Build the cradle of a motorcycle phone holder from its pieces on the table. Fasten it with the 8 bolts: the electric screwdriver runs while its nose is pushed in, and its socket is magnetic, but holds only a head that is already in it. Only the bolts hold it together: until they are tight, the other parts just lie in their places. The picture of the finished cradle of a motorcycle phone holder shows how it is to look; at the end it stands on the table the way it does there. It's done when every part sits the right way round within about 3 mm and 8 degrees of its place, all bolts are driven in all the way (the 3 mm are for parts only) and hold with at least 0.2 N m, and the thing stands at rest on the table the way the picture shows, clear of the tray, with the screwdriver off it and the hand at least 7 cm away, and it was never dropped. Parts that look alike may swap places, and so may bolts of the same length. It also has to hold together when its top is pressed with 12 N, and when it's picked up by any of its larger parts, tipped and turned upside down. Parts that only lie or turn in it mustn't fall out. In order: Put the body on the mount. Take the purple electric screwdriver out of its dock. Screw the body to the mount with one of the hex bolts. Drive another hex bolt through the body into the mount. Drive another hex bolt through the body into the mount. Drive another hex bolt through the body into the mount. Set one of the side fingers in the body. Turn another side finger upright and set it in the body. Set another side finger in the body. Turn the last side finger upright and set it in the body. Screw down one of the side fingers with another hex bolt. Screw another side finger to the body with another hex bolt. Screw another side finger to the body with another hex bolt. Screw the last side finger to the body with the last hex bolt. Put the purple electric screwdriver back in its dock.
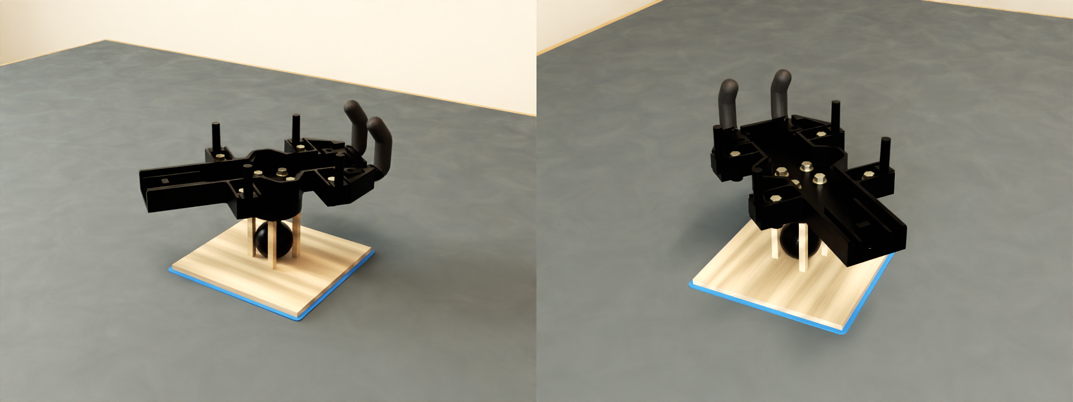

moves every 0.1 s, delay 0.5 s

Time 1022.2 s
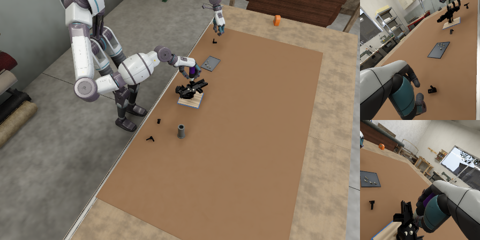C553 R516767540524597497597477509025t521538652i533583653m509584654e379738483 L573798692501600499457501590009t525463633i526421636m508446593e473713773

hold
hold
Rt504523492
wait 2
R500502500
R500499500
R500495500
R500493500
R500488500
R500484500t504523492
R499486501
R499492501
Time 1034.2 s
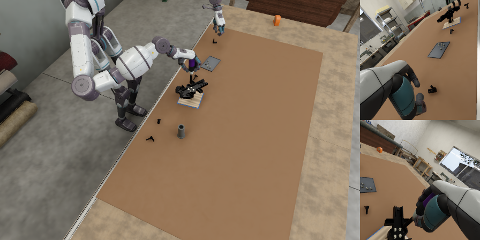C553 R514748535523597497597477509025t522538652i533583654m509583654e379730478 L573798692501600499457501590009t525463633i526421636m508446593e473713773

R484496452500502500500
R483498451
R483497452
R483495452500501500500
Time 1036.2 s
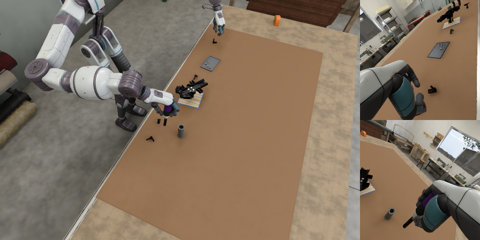C553 R482733440506600500600494502025t522538652i533583654m509583653e346697467 L573798692501600500457501590009t525463633i526421636m508446593e473713773

R500500501500500501500
hold
hold
hold
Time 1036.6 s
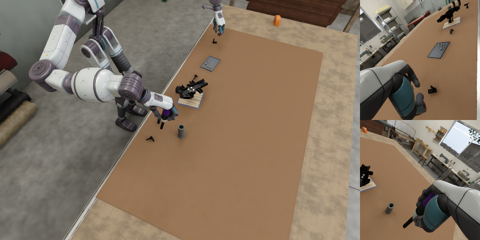C553 R481732436501600500600499502025t522538652i533583654m509583653e349698467 L573798692501600500457501590009t525463633i526421636m508446593e473713773

hold
hold
hold
hold
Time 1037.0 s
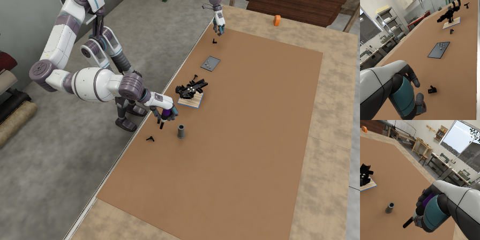C553 R481732436500600500600500502025t522538652i533583654m509583653e349698467 L573798692501600500457501590009t525463633i526421636m508446593e473713773

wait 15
Ri499491498
hold
hold
hold
hold
hold
hold
hold
hold
hold
hold
Rt503523492
hold
hold
Ri498490497
hold
hold
hold
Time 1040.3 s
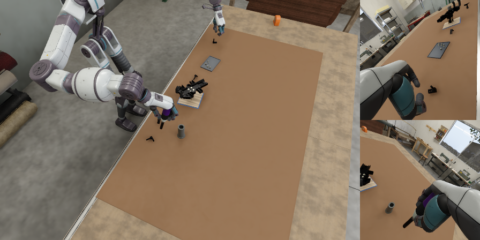C553 R481732436500600500600500502025t522538652i534583654m509583653e349698467 L573798692501600499457501590009t525463633i526421636m508446593e473713773

hold
hold
Rt502522492
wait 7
Rt501523492
L499502499
L497504497
L493508494500501500500
L490510492
L489513491
L489515491500500501500t499499500i500502500
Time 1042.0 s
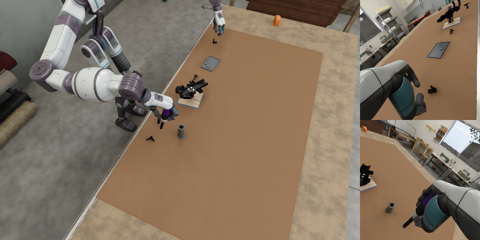C553 R481732436500600500600500502025t522538652i533583654m509583653e349698467 L573798692501600499457501590009t525463633i526421636m508446593e473713773

L491515492
Ri499491498 L493514493t500499500
L496512496
L498510499
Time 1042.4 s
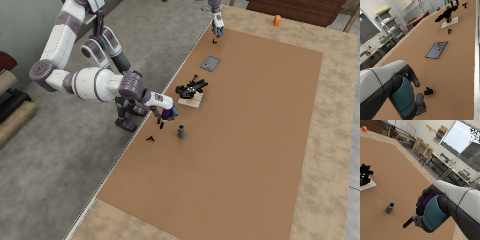C553 R481732436500600500600500502025t522538652i533583654m509583653e349698467 L570801689501600500458501591009t525463633i526421636m508446593e472714773

L500506501
L501504500
L501502500
hold
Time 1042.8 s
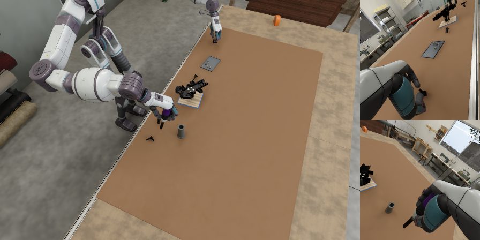C553 R481732436500600500600500502025t522538652i533583654m509583653e350698467 L567807686500600500458500591007t524462633i526422636m508446593e472717772

Ri498490498
Lt500497500i500503500
Lt500499499i500502499
Lt500497498i501504498m500500498
